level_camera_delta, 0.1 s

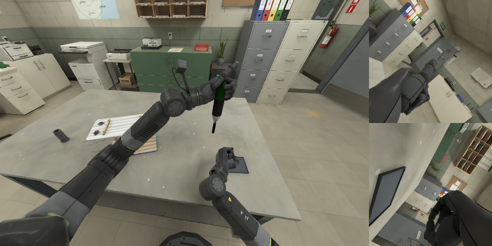R 237 493 329, 93 20 30, -30 0 95, 0, tips 18 41 106, 19 53 107, 7 44 69, -10 41 62, -21 40 56. L 181 169 354, 94 0 -34, -33 11 -94, 0, tips 65 -95 80, 22 -34 66, 5 -36 72, -11 -33 71, -29 -43 76. Base. Head 7 38. Camera 1375, 0 65 76, 100 1 0

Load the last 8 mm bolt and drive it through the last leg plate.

R500500500500500500500t500502499i500499499m500500499r500500500l501500499 L501500500500500501501t499500500i500498496m500499495r500498496l500500498 B500500500
